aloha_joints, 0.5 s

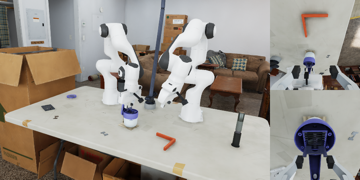R joints 25 9 21 136 -10 39 -23, 402 -8 153, -1 -8 -100, 97 -24 1, 49. L joints -7 -7 12 139 25 53 67, 514 280 255, -6 -30 -95, 98 -21 0, 62. Camera 1617 575 662, -87 -39 -28, -42 91 4
[-0.127, -0.130, 0.205, 2.429, 0.429, 0.925, 1.164, 0.78, 0.442, 0.165, 0.361, 2.380, -0.169, 0.675, -0.397, 0.61]

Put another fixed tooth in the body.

[-0.127, -0.130, 0.205, 2.429, 0.429, 0.926, 1.164, 0.78, 0.444, 0.174, 0.359, 2.378, -0.177, 0.673, -0.388, 0.48]
